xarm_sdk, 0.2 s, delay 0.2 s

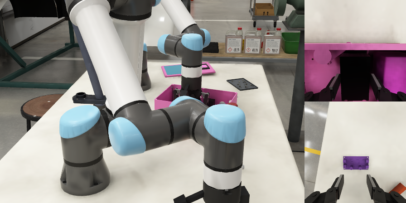R 457 -731 92, 0 -1 -100, -26 96 -1, 51. L 354 -5 64, 0 -1 -100, -96 26 0, 64. Camera 427 -1422 690, -14 91 -38, 99 15 -2
right.set_servo_cartesian([456.8, -730.9, 92.2, -179.6, 0.1, -164.8])
right.set_gripper_position(504)
left.set_servo_cartesian([353.8, -5.4, 64.2, 180.0, -0.4, -105.3])
left.set_gripper_position(634)

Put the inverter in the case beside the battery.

right.set_servo_cartesian([456.8, -731.0, 92.2, -179.6, 0.1, -164.8])
left.set_servo_cartesian([360.4, 1.0, 71.3, 168.7, 0.2, -105.3])
